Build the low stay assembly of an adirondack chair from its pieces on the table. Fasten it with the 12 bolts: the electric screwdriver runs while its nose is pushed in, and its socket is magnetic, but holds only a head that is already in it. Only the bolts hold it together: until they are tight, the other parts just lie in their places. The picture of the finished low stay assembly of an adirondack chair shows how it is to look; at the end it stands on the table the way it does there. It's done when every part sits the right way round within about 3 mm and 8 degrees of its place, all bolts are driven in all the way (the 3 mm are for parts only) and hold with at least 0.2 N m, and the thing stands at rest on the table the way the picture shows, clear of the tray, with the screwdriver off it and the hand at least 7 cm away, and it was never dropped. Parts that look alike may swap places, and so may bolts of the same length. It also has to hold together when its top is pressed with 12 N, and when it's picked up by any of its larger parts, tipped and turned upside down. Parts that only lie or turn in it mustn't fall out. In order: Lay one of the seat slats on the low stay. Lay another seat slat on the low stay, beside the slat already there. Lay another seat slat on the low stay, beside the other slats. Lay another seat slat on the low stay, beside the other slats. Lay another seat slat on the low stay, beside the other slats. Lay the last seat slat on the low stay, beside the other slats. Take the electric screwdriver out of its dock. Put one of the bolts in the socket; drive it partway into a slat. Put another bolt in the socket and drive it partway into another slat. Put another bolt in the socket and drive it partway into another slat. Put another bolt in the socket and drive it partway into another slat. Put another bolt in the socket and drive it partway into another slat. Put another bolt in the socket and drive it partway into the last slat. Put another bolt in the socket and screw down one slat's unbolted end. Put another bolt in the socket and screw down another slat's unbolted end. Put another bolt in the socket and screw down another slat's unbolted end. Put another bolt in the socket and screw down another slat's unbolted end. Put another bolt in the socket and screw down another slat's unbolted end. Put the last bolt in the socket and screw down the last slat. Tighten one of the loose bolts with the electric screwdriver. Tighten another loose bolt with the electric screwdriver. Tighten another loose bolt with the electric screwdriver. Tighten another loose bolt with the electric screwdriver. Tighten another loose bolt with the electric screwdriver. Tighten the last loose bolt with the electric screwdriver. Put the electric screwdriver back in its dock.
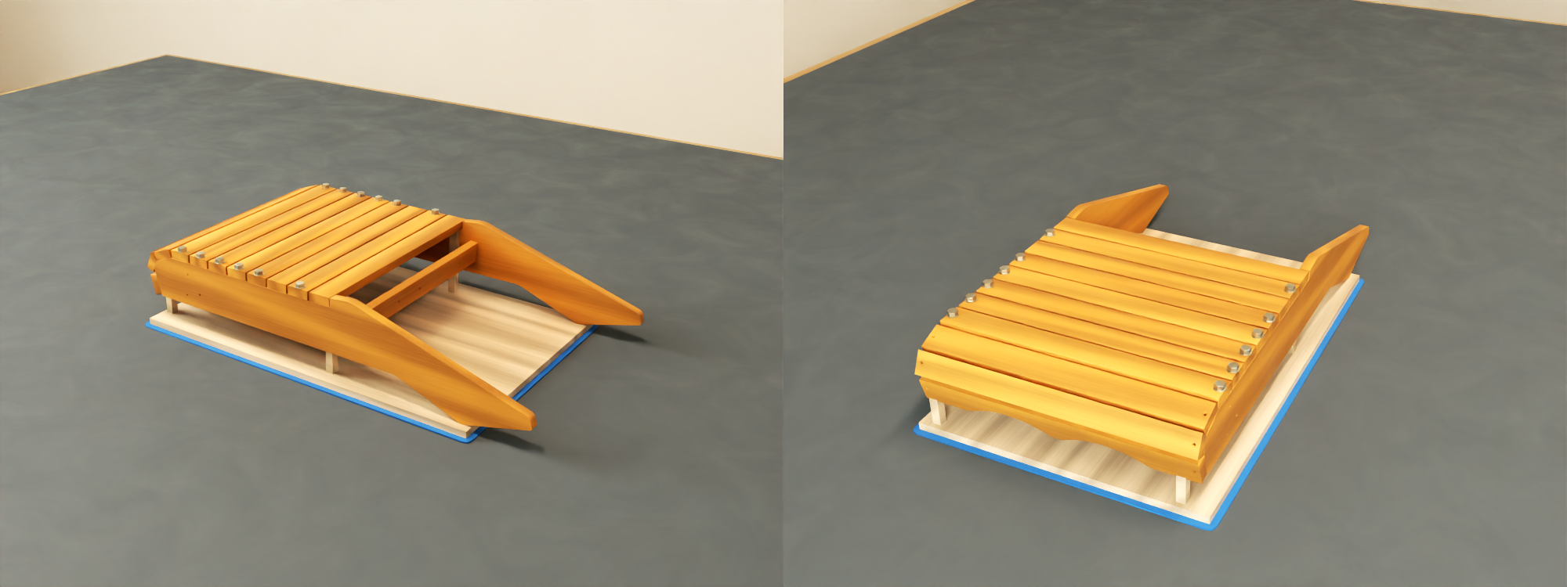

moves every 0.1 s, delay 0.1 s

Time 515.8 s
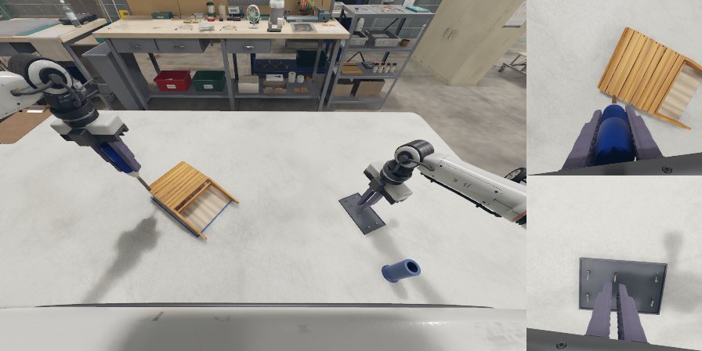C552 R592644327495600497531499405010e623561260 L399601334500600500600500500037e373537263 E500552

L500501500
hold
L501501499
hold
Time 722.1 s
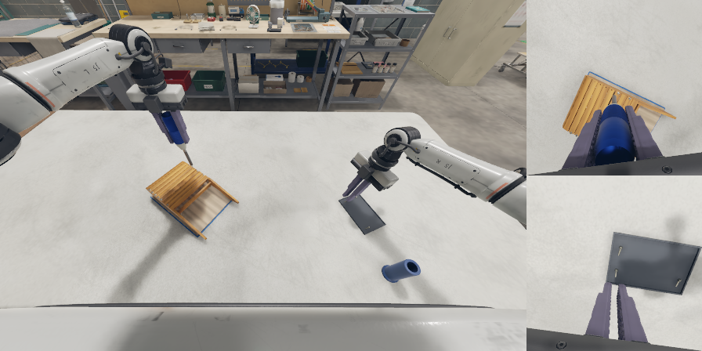C552 R579641334482598492539499408010e617561269 L431597361501600500600499500037e401535291 E500552

R500508499 L499503500
R500504500 L500501500
hold
hold
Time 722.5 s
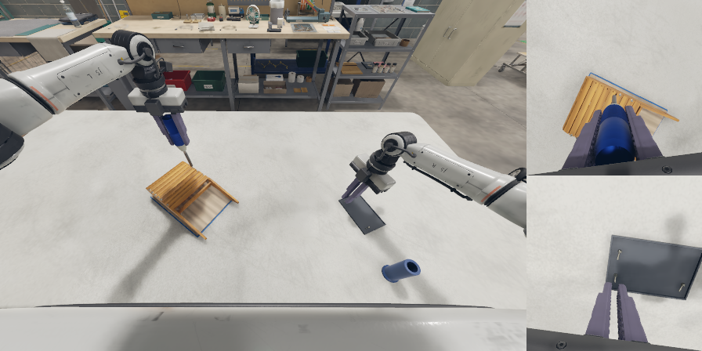C552 R579644334482598492538500408010e617562269 L430599361500600500600500500037e401536291 E500552

hold
hold
L500498500
hold
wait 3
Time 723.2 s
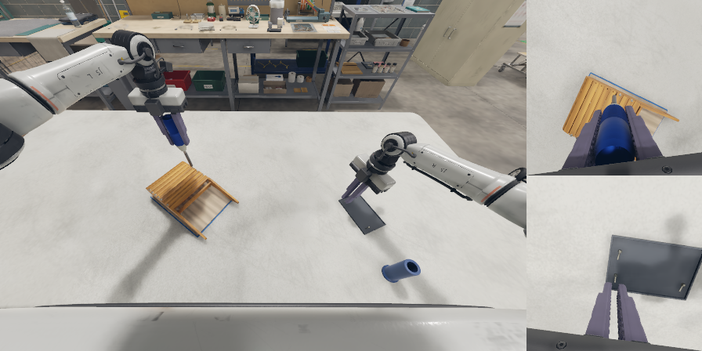C552 R579644334482598493538500408010e617562269 L430599361500600500600500500037e401536291 E500552

hold
hold
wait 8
L500499500
L500500503
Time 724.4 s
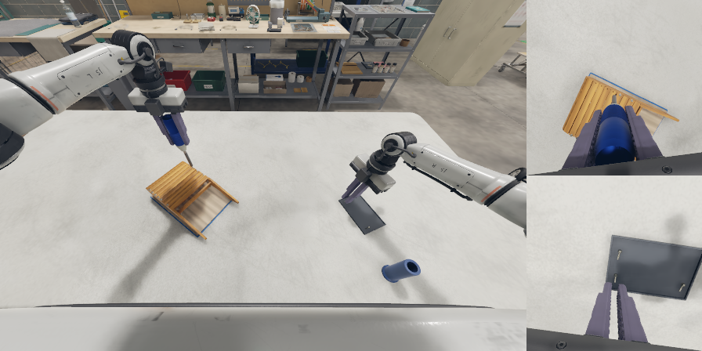C552 R579644334482598493538500408010e617562269 L430599361500600500600500500037e401536291 E500552

L499502505
L499503505
L500503503
L500503501
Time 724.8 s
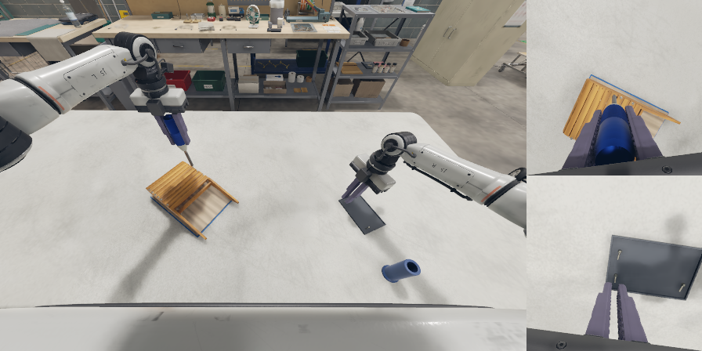C552 R579644334482598493538500408010e617562269 L430600363501600500600499500037e403536292 E500552

L500503500
L500502500
L500501500
L500500500
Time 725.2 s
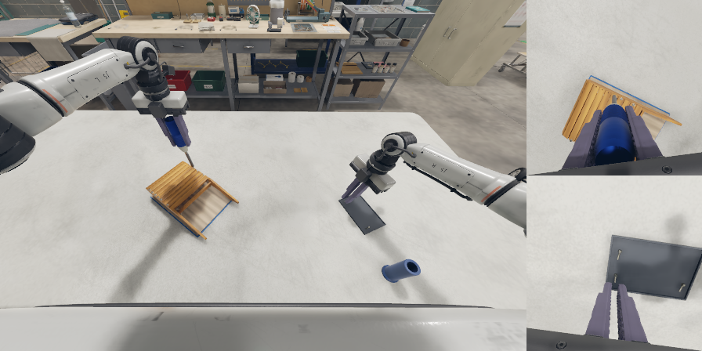C552 R579644334482598493538500408010e617562269 L430602363500600500600500500037e403537292 E500552

L500500500
L500500500
L500500500
hold
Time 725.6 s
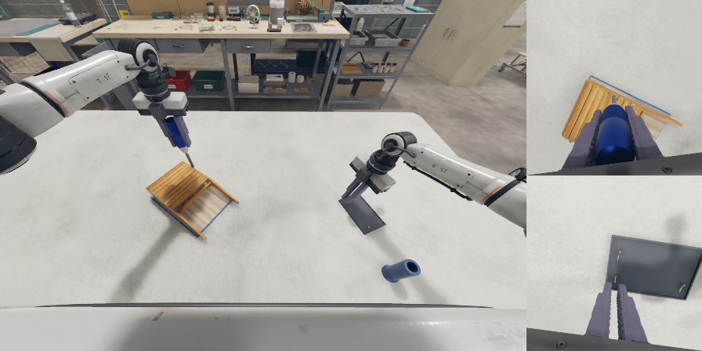C552 R579644334482598493538500408010e617562269 L430603363500600500600500500037e403537292 E500552

hold
hold
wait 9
L501499500
hold
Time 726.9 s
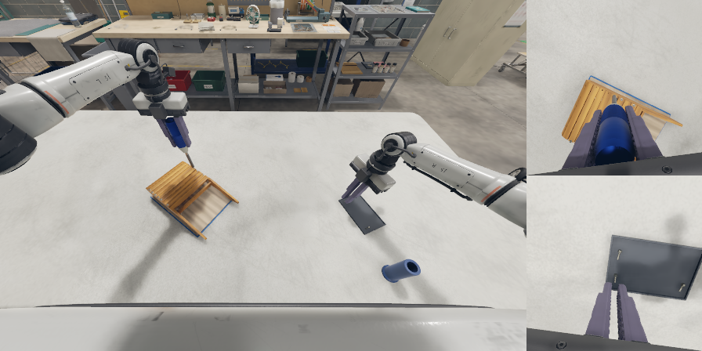C552 R579644334482598493538500408010e617562269 L430603363500600500600500500037e403537292 E500552

L501499499
hold
L500500500
L500501500
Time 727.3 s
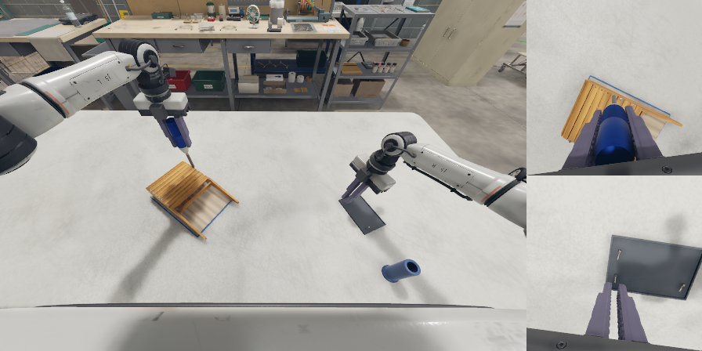C552 R579644334482598493538500408010e617562269 L430603363500600500600500500037e403538292 E500552

hold
L500500500
hold
hold
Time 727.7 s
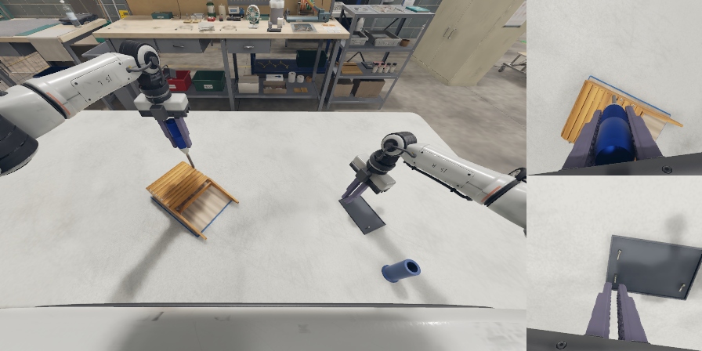C552 R579644334482598493538500408010e617562269 L430604363500600500600500500037e403538292 E500552

hold
hold
hold
hold
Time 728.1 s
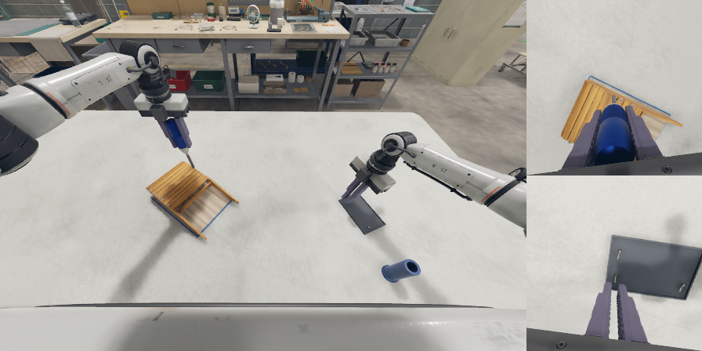C552 R579644334482598493538500408010e617562269 L430604363500600500600500500037e403538292 E500552

hold
hold
hold
hold
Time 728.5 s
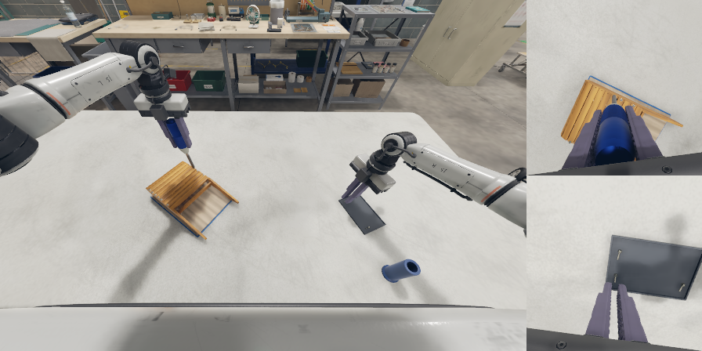C552 R579644334482598493538500408010e617562269 L430604363500600500600500500037e403538292 E500552

hold
hold
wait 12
L502500499
L504500498
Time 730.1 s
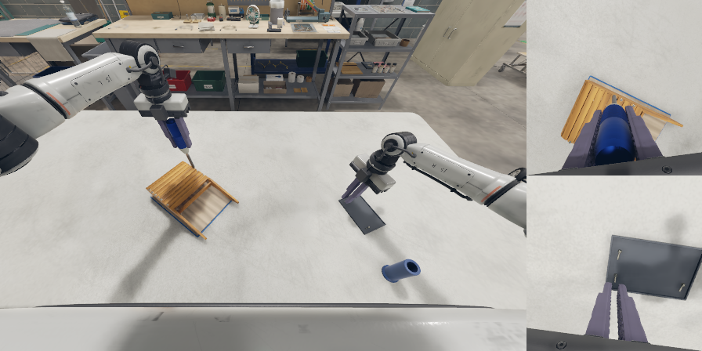C552 R579644334482598493538500408010e617562269 L430604363500600500600500500037e403538292 E500552

L504500498
hold
L499500501
L496500502
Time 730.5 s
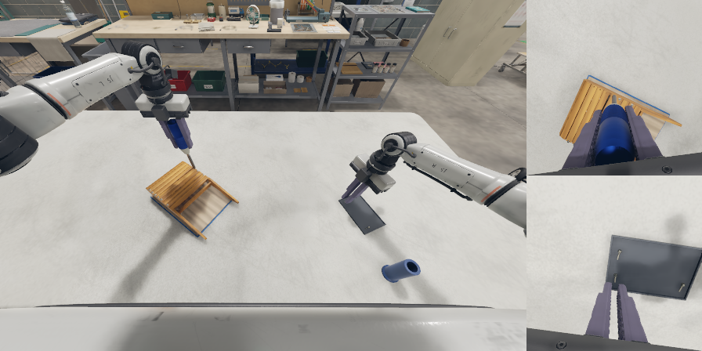C552 R579644334482598493538500408010e617562269 L431604363500600500600500500037e403538292 E500552

L495500502
hold
L500500500
L502500499
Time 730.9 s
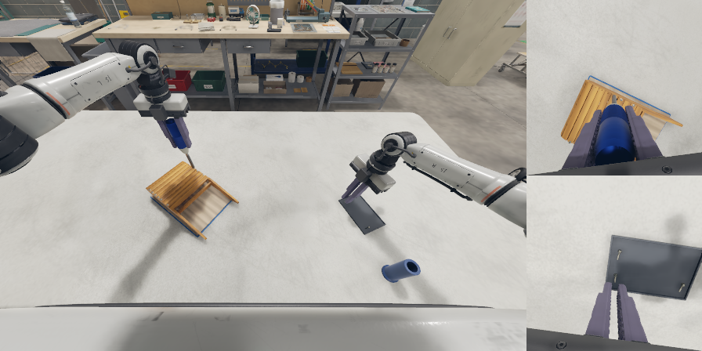C552 R579644334482598493538500408010e617562269 L430604363501600500600499500037e403538292 E500552

L503500499
hold
hold
hold
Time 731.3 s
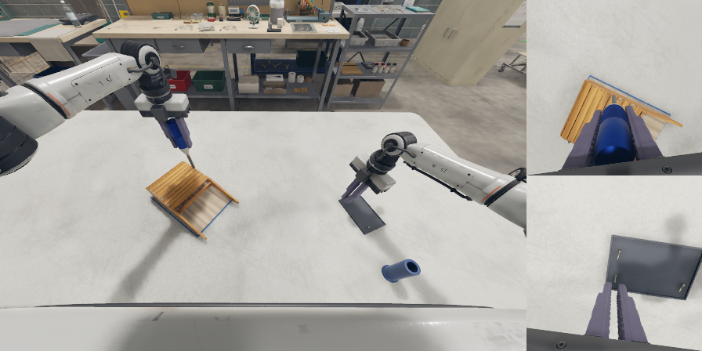C552 R579644334482598493538500408010e617562269 L430604363500600500600500500037e403538292 E500552

L500499500
hold
hold
hold
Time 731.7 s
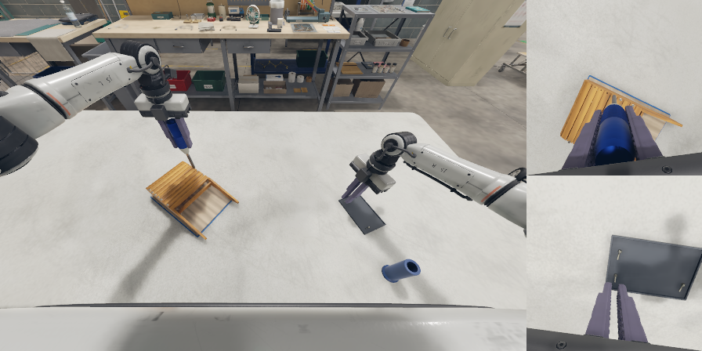C552 R579644334482598493538500408010e617562269 L430604363500600500600500500037e403538292 E500552

hold
hold
hold
hold
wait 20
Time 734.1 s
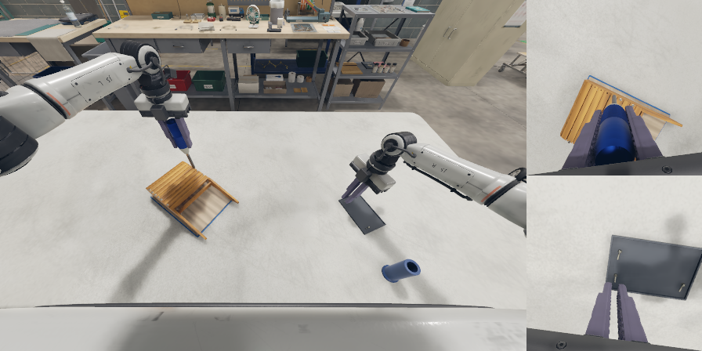C552 R579644334482598493538500408010e617562269 L430604363500600500600500500037e403538292 E500552

L501500499
L502500498
hold
hold
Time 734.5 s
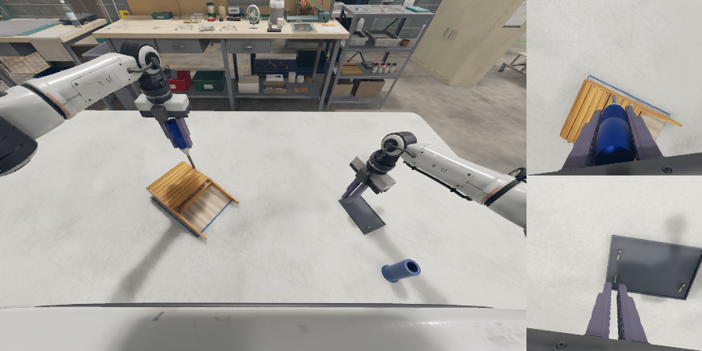C552 R579644334482598493538500408010e617562269 L431604363500600500600500500037e403538292 E500552

L498500502
L497500504
L497500504
L500500502
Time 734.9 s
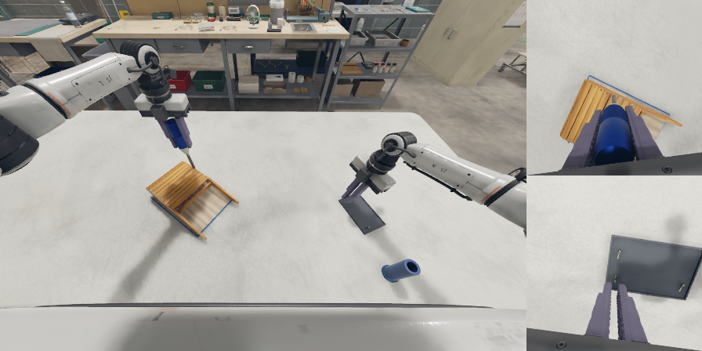C552 R579644334482598493538500408010e617562269 L430604363501600499600499500037e404538293 E500552

L503500499
L505501497
L504501498
L501499500
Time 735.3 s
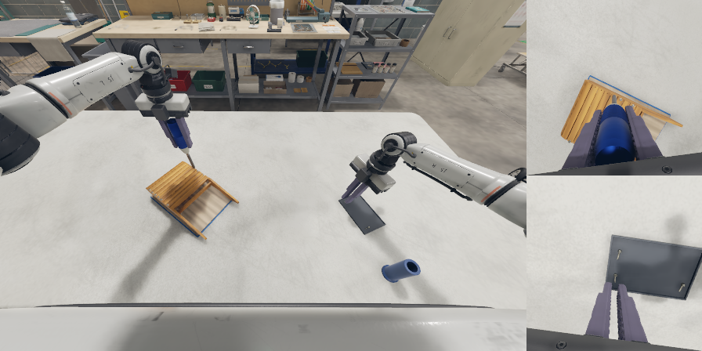C552 R579644334482598493538500408010e617562269 L431604363500600500600500500036e404538293 E500552

L498499501
L495499501
L496499501
hold
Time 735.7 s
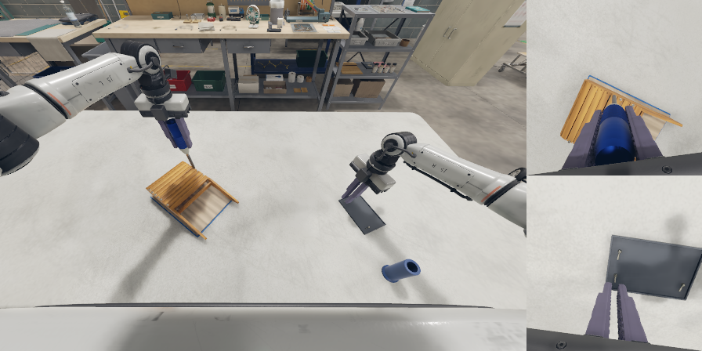C552 R579644334482598493538500408010e617562269 L430604363501600500600499500037e403538292 E500552

L501500500
L502500500
hold
hold
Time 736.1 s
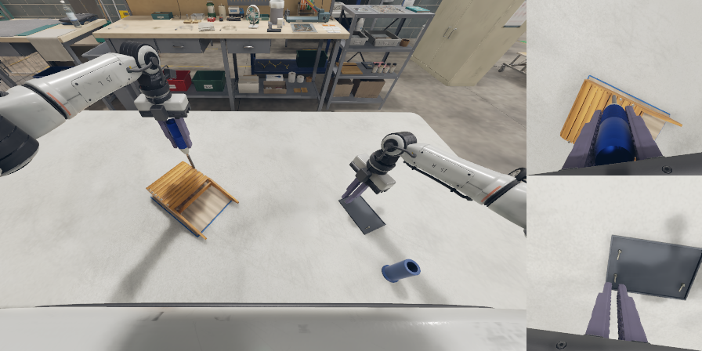C552 R579644334482598493538500408010e617562269 L430604363501600500600499500037e403538293 E500552

hold
hold
hold
hold
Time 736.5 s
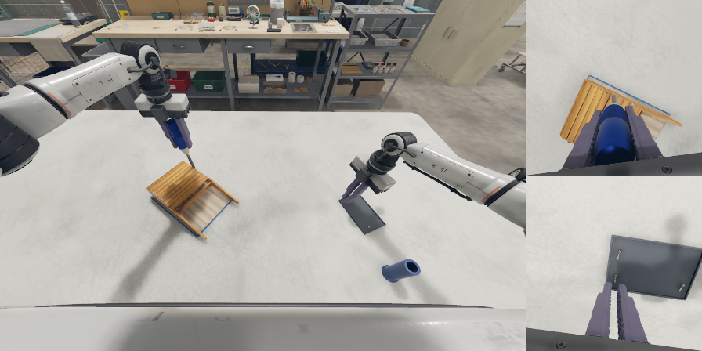C552 R579644334482598493538500408010e617562269 L430604363501600500600499500037e403538293 E500552

hold
hold
Le499507499
R500503500 L500502500
R500502500
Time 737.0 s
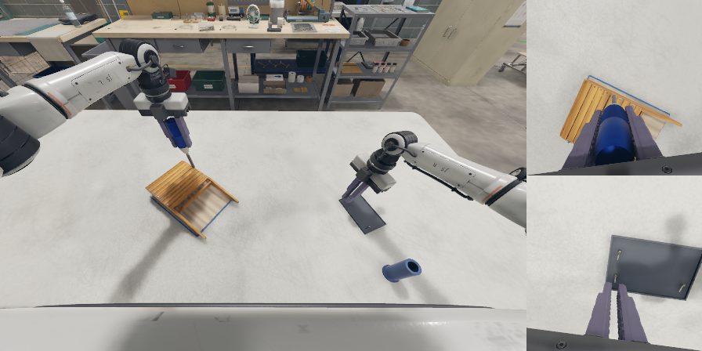C552 R579643334482598493538500408010e617562269 L430603363501600500600499500037e403538293 E500552

hold
hold
L500502501
hold
hold
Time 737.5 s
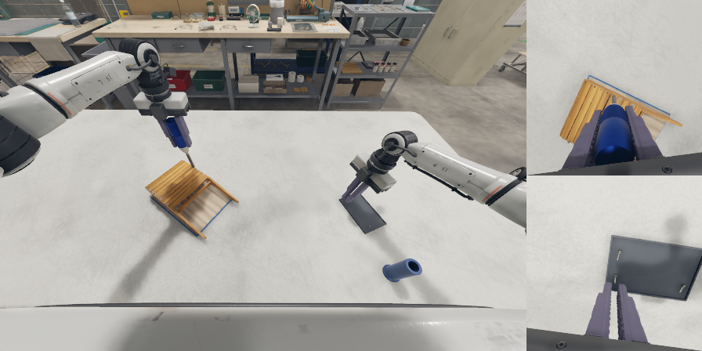C552 R579643334482598493538500408010e617562269 L430603363501600500600499500037e403538293 E500552

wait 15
L500501501
hold
L500500500
hold
L500500501
L500499501
